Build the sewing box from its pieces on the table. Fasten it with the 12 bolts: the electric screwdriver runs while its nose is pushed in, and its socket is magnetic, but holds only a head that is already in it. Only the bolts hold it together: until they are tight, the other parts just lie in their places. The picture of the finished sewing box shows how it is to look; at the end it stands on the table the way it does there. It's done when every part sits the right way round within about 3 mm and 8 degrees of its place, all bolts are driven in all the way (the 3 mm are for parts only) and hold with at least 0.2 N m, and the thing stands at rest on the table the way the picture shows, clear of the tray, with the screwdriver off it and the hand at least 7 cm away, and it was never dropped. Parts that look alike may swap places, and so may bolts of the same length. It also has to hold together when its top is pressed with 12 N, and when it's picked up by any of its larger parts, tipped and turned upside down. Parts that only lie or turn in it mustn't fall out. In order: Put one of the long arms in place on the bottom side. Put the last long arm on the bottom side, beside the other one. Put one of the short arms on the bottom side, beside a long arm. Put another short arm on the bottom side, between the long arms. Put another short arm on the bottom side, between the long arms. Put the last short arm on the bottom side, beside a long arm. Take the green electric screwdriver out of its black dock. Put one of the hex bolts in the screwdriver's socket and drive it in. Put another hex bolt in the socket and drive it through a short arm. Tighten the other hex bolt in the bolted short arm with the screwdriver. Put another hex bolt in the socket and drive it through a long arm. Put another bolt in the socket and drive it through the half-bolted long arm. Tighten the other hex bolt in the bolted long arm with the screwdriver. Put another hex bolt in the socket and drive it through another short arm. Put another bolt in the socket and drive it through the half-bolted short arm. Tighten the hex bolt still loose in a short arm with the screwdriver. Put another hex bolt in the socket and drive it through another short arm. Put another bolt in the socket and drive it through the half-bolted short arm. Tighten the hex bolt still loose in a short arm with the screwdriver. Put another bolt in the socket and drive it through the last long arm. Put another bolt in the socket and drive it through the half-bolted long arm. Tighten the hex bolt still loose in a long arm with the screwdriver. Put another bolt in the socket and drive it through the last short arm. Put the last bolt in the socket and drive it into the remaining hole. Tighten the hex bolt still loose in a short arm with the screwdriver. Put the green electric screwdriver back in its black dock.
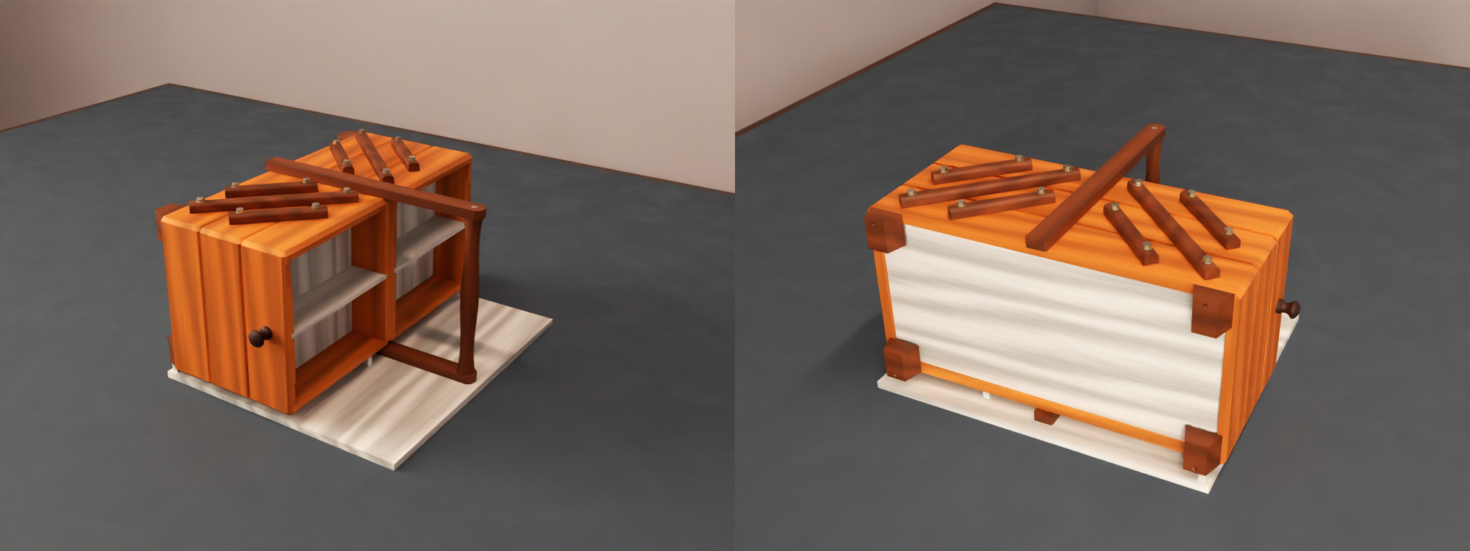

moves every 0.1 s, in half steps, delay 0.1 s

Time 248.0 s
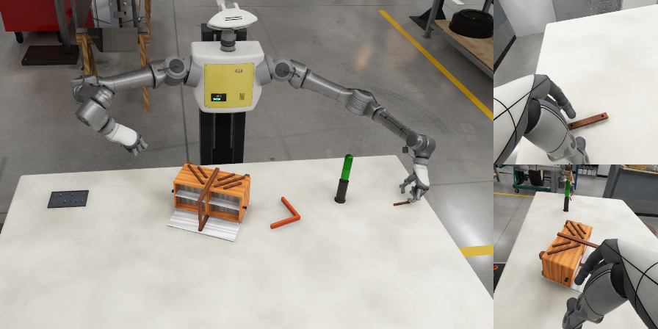C536 R409758616501591542595512472012t516531622i518571624m507547580r489543571e352728677 L680824642456590495465489593019t516474622i517424623m507453580r489457571e639759733

L477512488
L488514495
L496512500
L498508502
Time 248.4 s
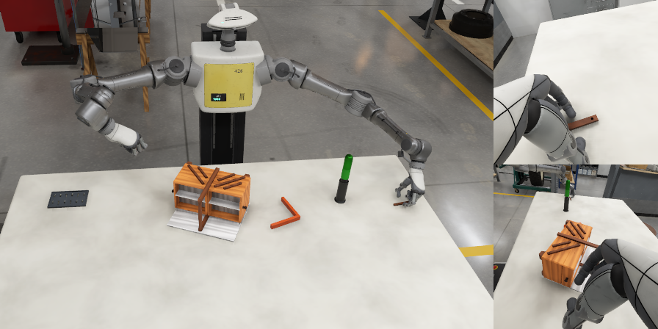C536 R409758616501591542595512472012t516531622i518571624m507547580r489543571e352728677 L677827641457590495466489594019t516474622i517424623m507453580r489457571e638761732

L496504506
L495498512
L495494514
L495494514
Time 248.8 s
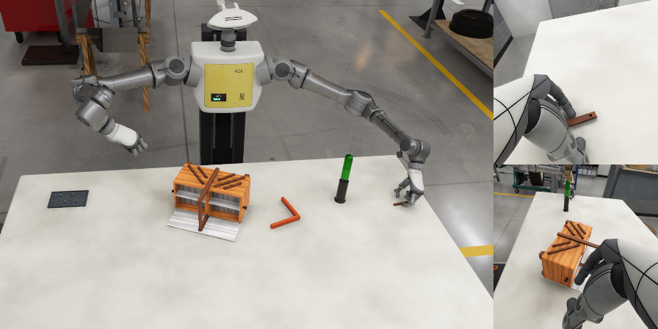C536 R409758616501591542595512472012t516531622i518571624m507547580r489543571e352728677 L676828642457590495466489594019t516474622i517424623m507453580r489457571e639761735

L495492514
L495492514
L495492512
L495492512
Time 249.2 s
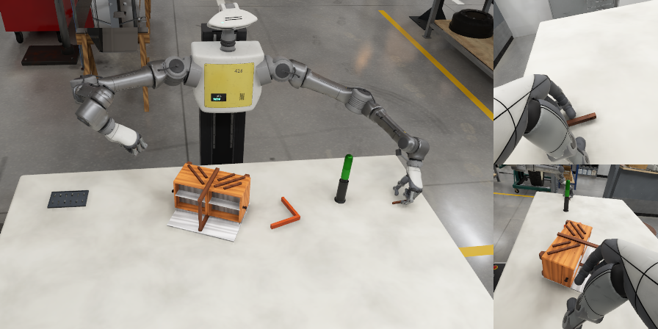C536 R409758616501591542595512471012t516531622i518571624m507547580r489543571e352728677 L675827645457590495466489594019t516474622i517424623m507453580r489457571e640760738

L495496510
hold
L500502502
L500508500
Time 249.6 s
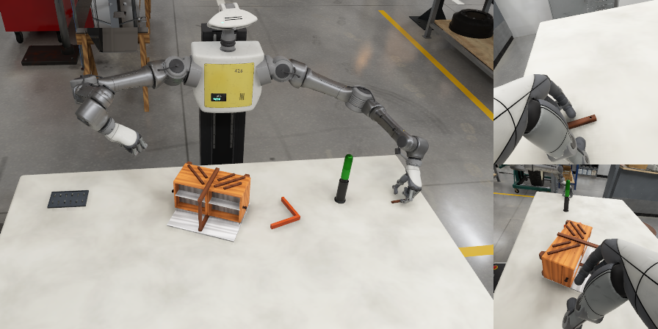C536 R409758616501591542595512471012t516531622i518571624m507547580r489543571e352728677 L675827646457590495466489594020t516474622i517424623m507453580r489457571e640760740

L498504502
L495496508
L495492512
L495492514
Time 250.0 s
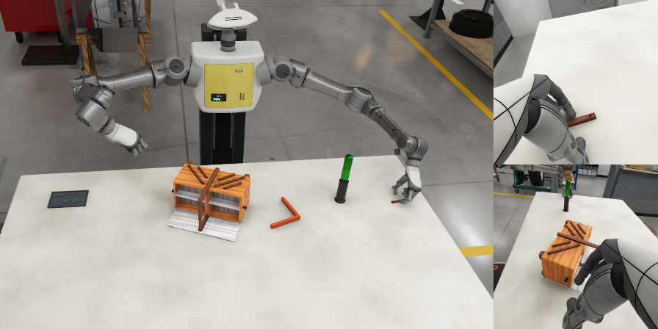C536 R409758616501591542595512472012t516531622i518571624m507547580r489543571e352728677 L675827647457590495466489594020t516474622i517424623m507453580r489457571e640760741

L495492514
L495492514
L495496514
L497498512
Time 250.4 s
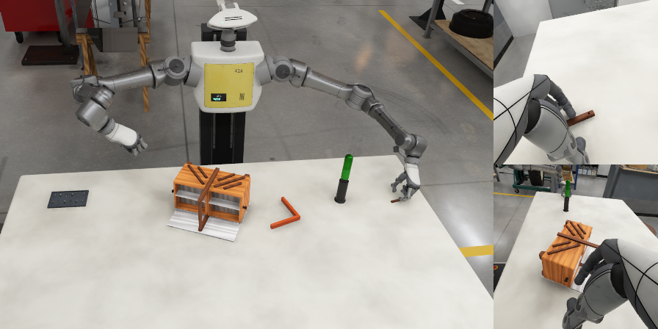C536 R409758616501591542595512472012t516531622i518571624m507547580r489543571e352728677 L674826649457590495466489594020t516474622i517424623m507453580r489457571e641759745

L497496508
L498490504t500499500i500501500
L502484502t501495500i500504500
L510480505i501505500
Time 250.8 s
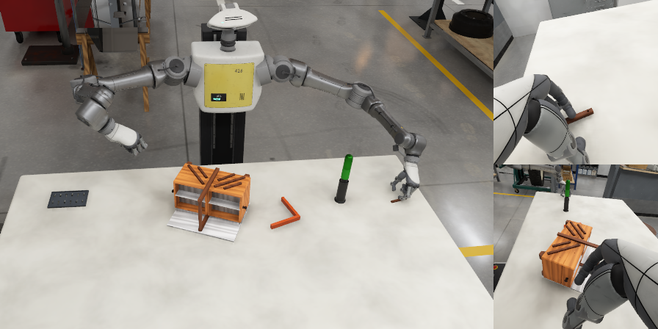C536 R409758616501591542595512472012t516531622i518571624m507547580r489543571e352728677 L674825650457590495466489594018t516473622i517425623m507453580r489457571e641758746

L528480508t500499500i500501500
L544484509t500496499i500504499m500500499r500500498
L542488509t501494498i501506498m500500496r500500497
L530492506t501493498r500500497
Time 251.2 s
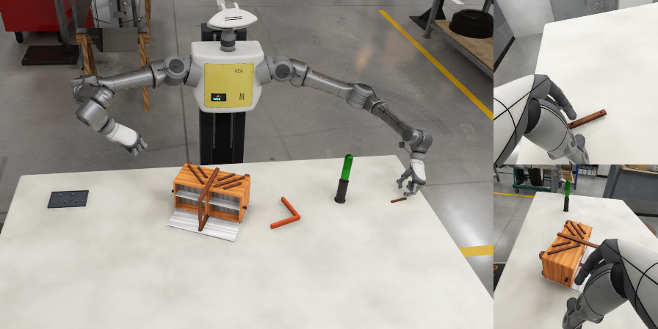C536 R409758616501591542595512472012t516531622i518571624m507547580r489543571e352728677 L683822652456590495467489594008t517466621i518432622m507453577r489457569e641757741

L514494505500500500500t500502501i500499501m499500502r500500502
Lm499501504
L500496502
Lm500500501
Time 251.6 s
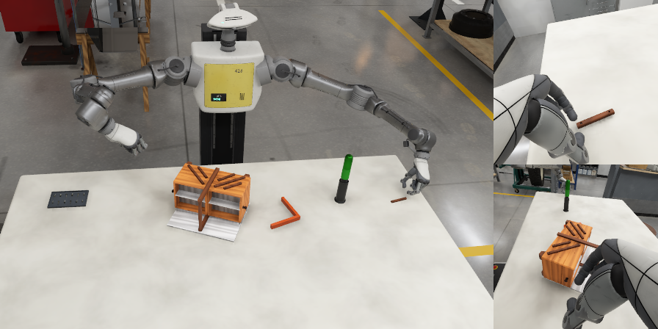C536 R409758616501591542595512472012t516531622i518571624m507547580r489543571e352728677 L684821652456590495467489594011t516469622i518429624m506454580r489457571e641757739

L498498502
hold
hold
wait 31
L496500500t501496500i500503500
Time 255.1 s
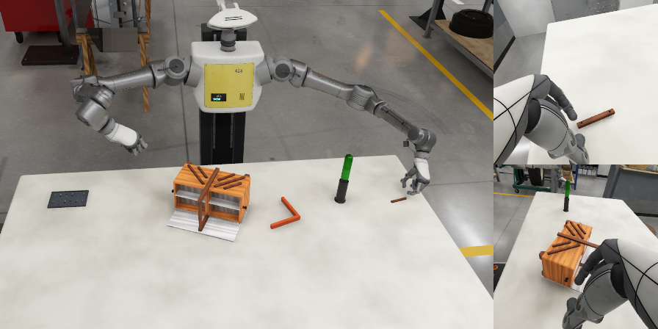C536 R409758616501591542595512472012t516531622i518571624m507547580r489543571e352728677 L684821652456590495467489594012t516470622i518429624m507453580r489457571e641757739

L490502493500498500500t500497499i500502499r500500499
L481508485500494500500t501494498i501505498m500500497r500500497
L468516472500490500500t501494498i501506498
L462522469498490500500t500495499m500500496r500500497e498510504
